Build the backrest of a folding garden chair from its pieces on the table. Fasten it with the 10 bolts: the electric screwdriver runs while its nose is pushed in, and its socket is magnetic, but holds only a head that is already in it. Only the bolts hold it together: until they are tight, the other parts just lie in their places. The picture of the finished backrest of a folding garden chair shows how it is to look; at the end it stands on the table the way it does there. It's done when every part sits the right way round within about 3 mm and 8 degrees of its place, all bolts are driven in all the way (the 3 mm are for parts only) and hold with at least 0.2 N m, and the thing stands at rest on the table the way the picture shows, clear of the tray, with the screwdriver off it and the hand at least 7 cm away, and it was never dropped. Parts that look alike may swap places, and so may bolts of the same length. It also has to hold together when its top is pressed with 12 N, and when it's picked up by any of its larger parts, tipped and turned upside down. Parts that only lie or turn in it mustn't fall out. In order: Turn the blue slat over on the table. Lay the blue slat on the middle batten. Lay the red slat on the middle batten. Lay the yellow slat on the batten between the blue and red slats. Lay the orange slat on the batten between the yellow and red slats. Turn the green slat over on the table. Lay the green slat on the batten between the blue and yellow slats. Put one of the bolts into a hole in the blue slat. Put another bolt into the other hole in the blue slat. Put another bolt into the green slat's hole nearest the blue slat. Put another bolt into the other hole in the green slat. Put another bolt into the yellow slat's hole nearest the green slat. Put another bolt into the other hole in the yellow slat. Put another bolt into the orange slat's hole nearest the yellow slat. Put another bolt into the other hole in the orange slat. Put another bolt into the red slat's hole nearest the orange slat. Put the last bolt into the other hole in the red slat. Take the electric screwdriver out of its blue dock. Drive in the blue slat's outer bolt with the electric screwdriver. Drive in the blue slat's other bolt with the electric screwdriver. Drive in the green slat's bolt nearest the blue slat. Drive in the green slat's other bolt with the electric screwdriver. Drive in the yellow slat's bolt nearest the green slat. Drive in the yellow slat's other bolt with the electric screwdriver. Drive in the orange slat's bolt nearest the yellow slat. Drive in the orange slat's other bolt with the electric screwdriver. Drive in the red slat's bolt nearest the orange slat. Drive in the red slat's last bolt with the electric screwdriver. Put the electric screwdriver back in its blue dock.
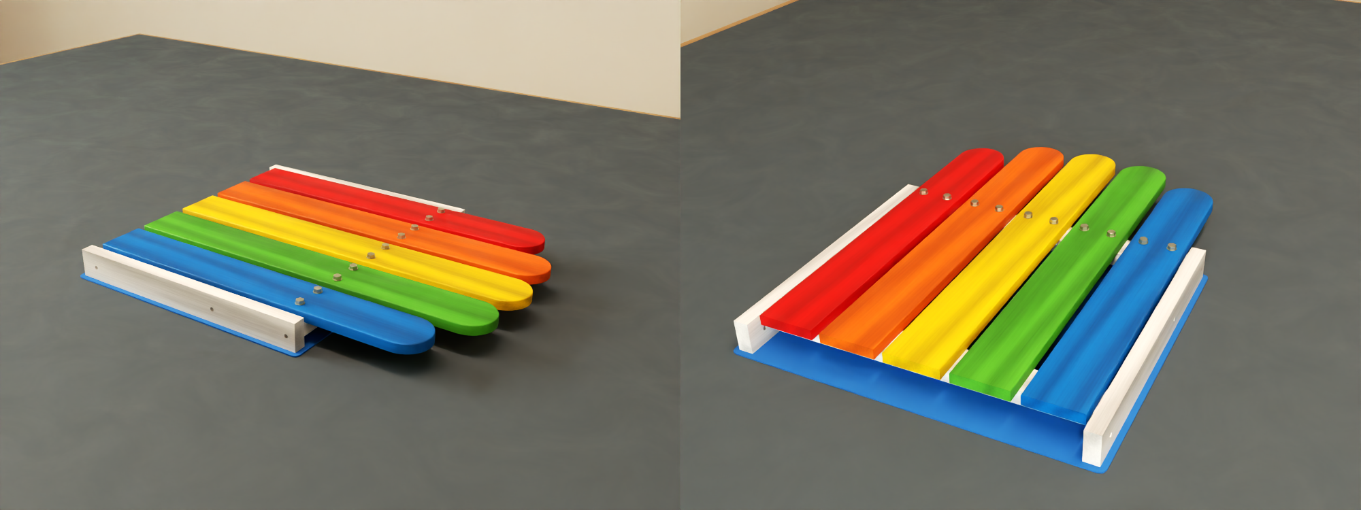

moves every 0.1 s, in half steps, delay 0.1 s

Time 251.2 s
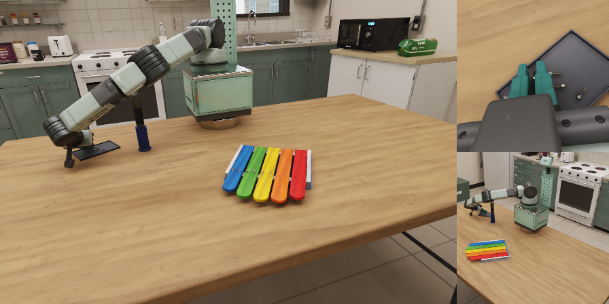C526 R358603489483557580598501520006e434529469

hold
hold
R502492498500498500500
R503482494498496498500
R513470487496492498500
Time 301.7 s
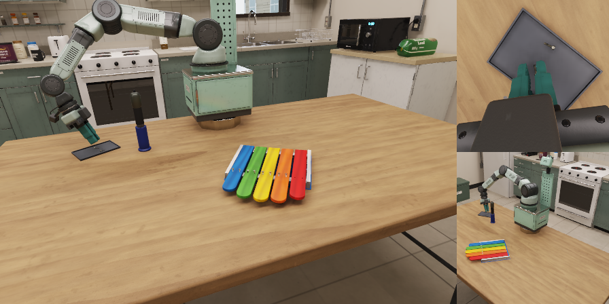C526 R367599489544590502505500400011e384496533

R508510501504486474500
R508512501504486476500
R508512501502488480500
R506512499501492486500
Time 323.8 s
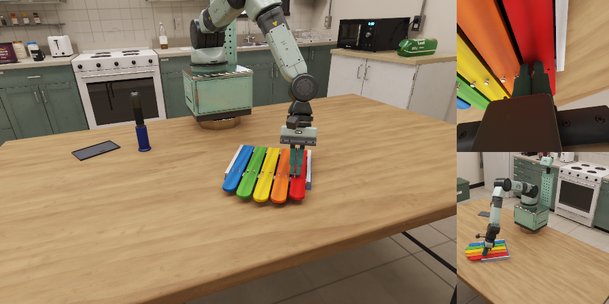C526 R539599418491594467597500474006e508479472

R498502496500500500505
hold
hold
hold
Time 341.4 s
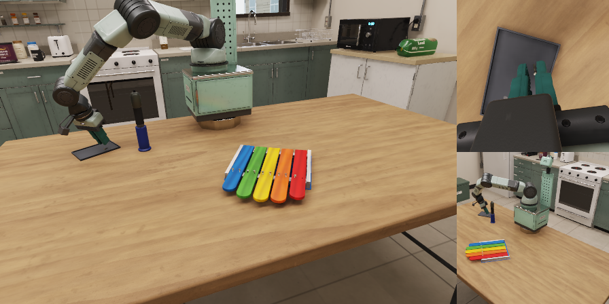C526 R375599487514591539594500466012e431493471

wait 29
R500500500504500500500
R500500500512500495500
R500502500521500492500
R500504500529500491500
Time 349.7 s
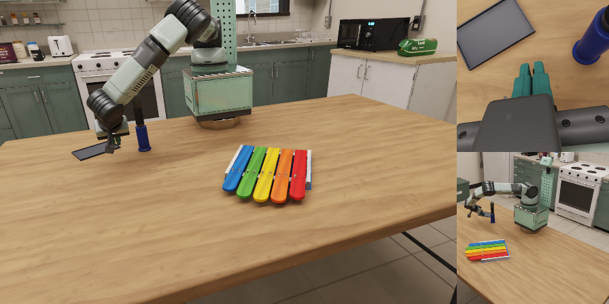C526 R396592468469573560589500546006e471496460

R536500473492464495500
R534498473493466495500
R538500473493464495500
R538500475493466493500
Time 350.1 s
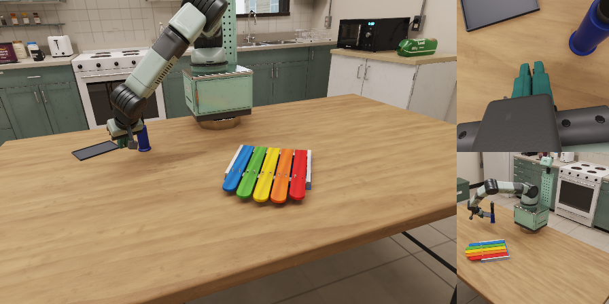C526 R404592462457578546573500568006e482489461

R538498473493466493500
R536500475495466492500
R536502475495464492500
R536502475495464492500
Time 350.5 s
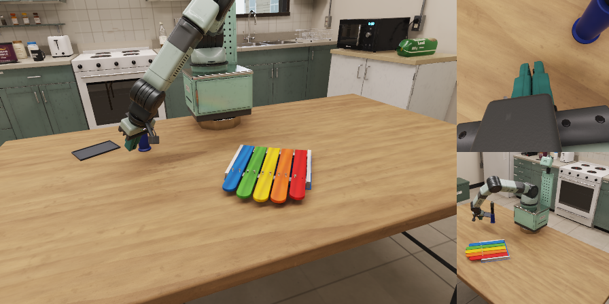C526 R412592457451582530552500585006e489482464

R538500473495464492500
R538498473495466492500
R540502474497466490500
R538502477497466490500
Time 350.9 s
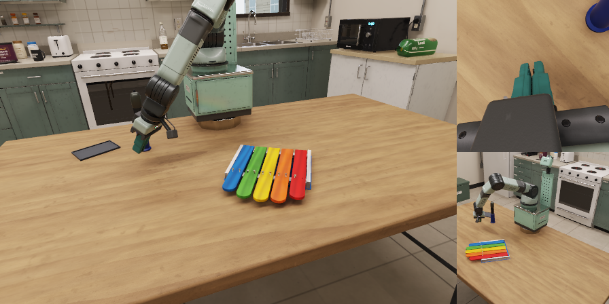C526 R421592451451586514527500596006e492476468

R538502477497466490500
R538500477499464490500
R538498479499464490500
R538498479499466492500
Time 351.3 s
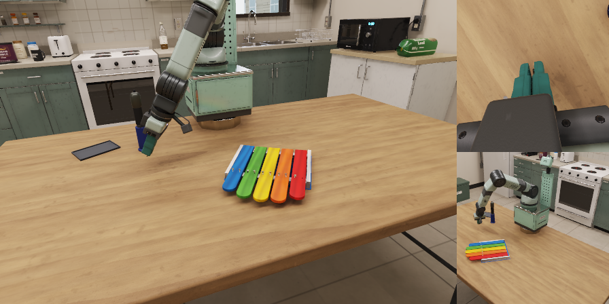C526 R430592446455589500500500600006e492470470

R538500481501466492500
R540500478501464490500
R540500478503464490500
R542500478503466492500
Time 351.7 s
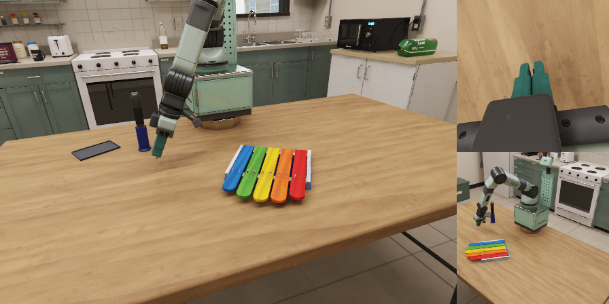C526 R438592441463592490473500596006e489465472

R544500480503466492500
R543500482503466492500
R544498480503464492500
R544500478505464492500
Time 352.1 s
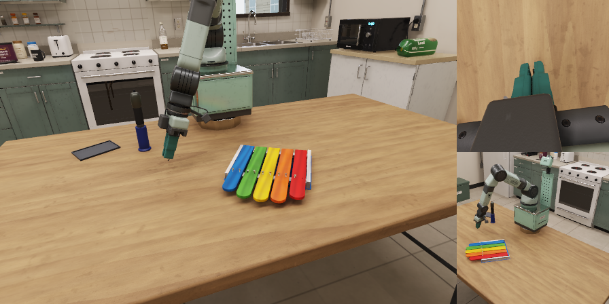C526 R450592436473595483445500584006e486462474

R544500478505466492500
R542502480505466492500
R542500480505464492500
R543498482507464493500
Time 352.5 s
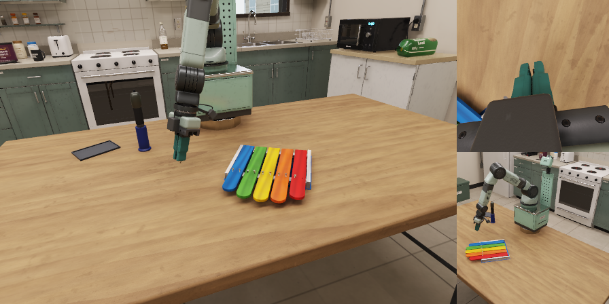C526 R458592432483597481427500568006e480460474

R545498484508466495500
R545500482508466495500
R545500482507466493500
R547500482508464495500
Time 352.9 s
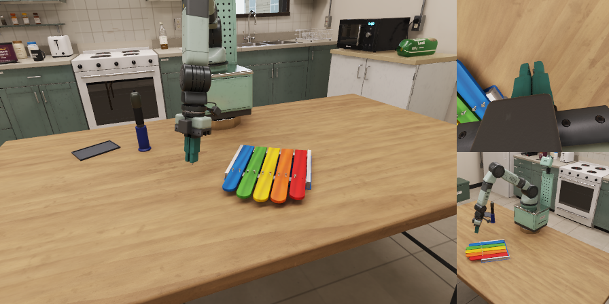C526 R468592428491598484412500547006e474460474

R547500486508464497500
R547500486510464497500
R547500486510464497500e471518491
R547500484510466497500
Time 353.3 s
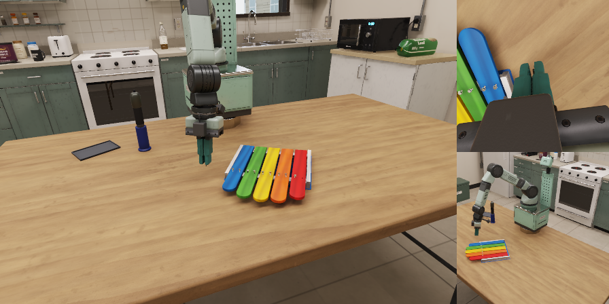C526 R478591425497599489402499520006e469463472

R545498482508466497500
R545500486508466499500
R545500488510464499500
R545502492510464499500
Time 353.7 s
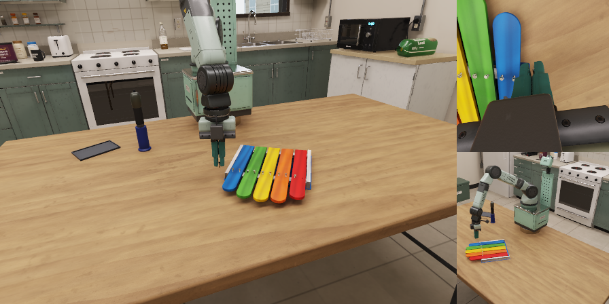C526 R490591421500600497401500490006e467468469

R543502490508466501500
R543502488508466503500
R545500490508466503500
R549500492508464503500
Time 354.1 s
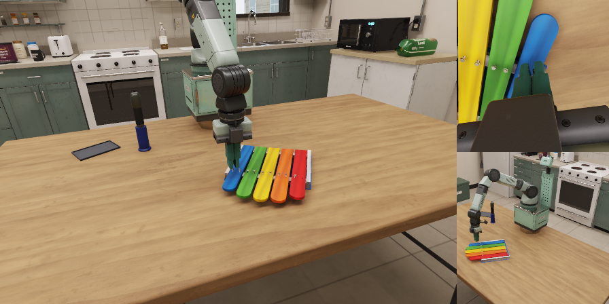C526 R498591419499600502406500467006e470474466

R550500494508464503500
R546500494508466503500
R546500494508466505500
R550500494507464505500
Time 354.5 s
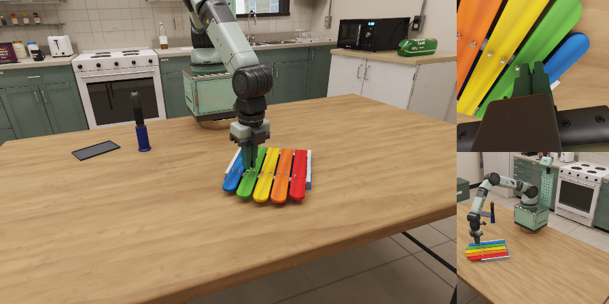C526 R510591418493599508420500440006e477480464

R550500494507464505500
R548500494507466507500
R548502494505466508500
R548502496505466506500
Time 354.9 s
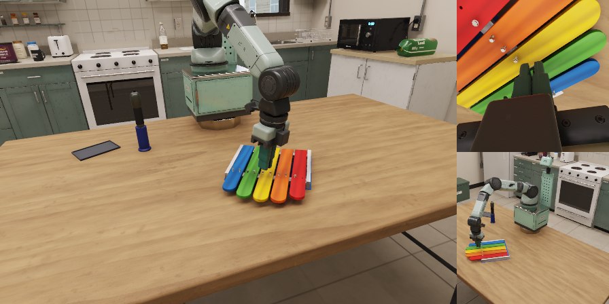C526 R520592416487599510437499423006e487486463

R548500496505466508500
R548502496505464508500
R552502497505464508500
R552500497503466510500
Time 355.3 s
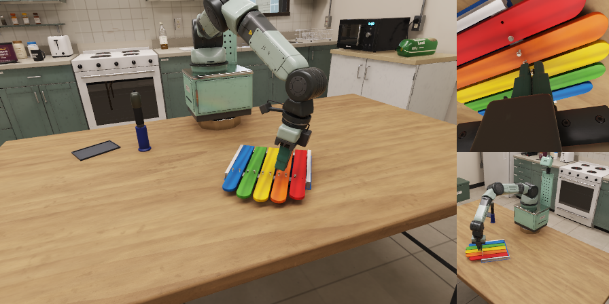C526 R531592415479597509460500408006e497493463

R550502498503466510500
R548502498501464508500
R546504498501466508500
R540504498501470508500
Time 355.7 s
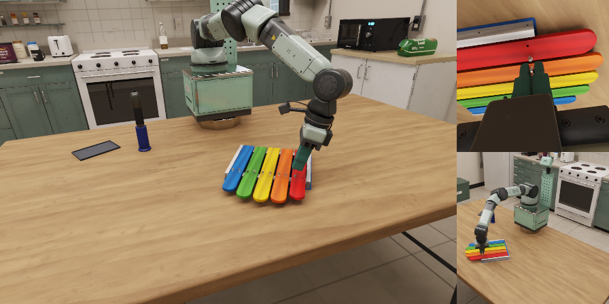C526 R541592415470595504485499401006e509500466

R532508499501476506500
R520508498500484504500
R512504499500492502500
hold
